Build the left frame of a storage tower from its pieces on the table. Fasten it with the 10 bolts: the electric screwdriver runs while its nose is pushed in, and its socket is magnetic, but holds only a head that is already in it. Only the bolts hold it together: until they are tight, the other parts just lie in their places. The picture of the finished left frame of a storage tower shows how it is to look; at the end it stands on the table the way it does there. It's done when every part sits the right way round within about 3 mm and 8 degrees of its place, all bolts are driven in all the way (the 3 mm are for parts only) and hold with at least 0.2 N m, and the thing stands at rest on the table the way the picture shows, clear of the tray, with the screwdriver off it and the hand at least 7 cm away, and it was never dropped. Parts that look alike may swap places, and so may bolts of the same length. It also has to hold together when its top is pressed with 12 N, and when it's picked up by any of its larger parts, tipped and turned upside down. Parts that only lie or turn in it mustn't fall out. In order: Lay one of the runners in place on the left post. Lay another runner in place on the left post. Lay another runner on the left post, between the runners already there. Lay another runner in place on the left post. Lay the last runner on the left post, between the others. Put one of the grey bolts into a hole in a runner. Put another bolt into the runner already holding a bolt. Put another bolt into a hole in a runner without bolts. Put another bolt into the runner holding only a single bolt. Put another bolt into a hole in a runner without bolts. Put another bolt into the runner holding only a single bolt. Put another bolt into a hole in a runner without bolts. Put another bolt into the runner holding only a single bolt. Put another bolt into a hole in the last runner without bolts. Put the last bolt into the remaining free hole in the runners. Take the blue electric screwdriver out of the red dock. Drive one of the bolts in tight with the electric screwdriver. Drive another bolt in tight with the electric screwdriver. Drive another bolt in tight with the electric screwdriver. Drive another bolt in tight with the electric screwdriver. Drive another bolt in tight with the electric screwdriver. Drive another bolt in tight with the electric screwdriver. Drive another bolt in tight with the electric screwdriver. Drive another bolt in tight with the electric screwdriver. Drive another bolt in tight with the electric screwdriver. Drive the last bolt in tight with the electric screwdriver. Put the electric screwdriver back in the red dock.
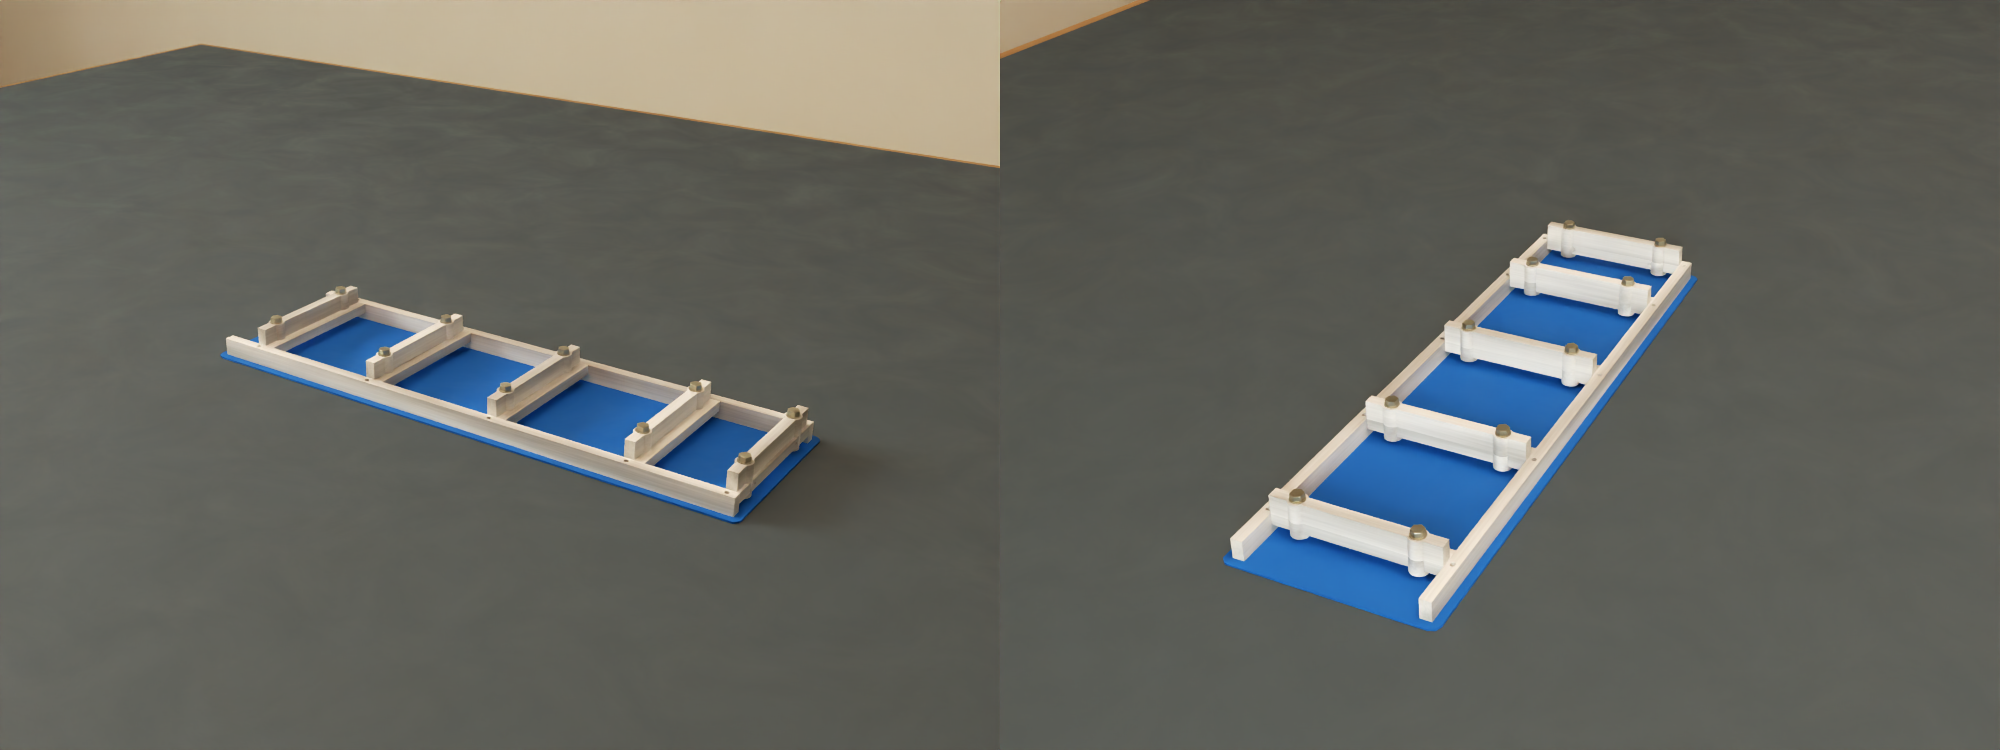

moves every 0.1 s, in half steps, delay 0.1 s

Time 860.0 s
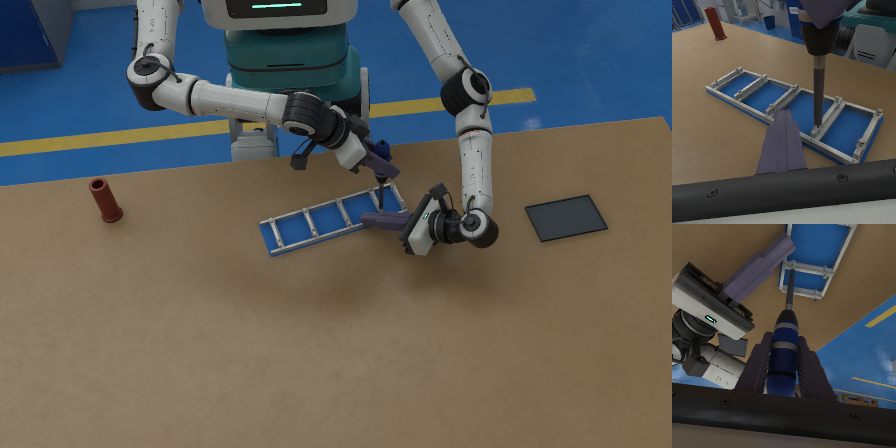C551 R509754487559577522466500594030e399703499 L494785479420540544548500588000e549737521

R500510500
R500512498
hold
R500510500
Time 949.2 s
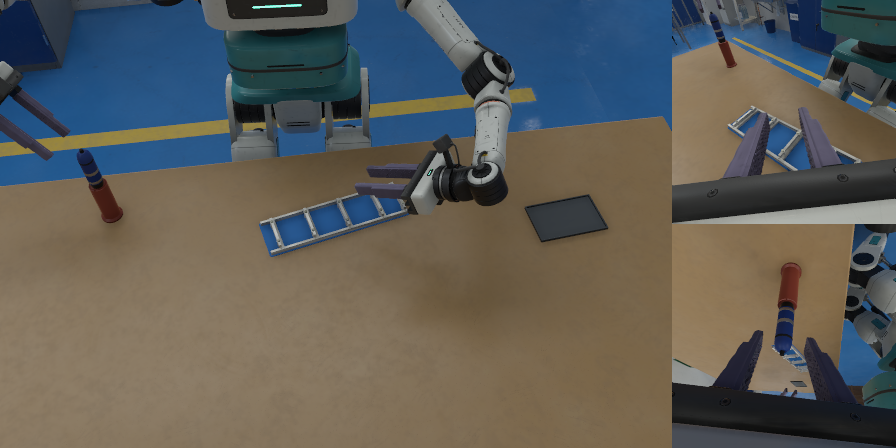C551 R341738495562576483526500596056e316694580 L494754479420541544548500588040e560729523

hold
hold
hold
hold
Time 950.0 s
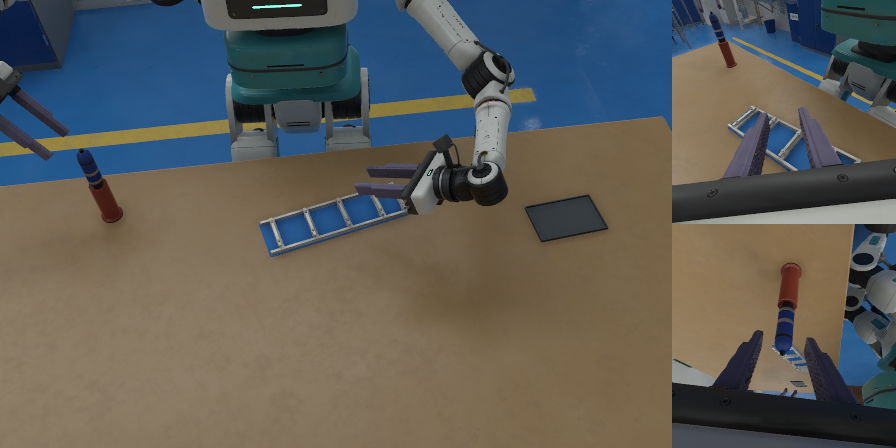C551 R341738495562576483526500596056e316694580 L494754479420541544548500588040e560729523

done
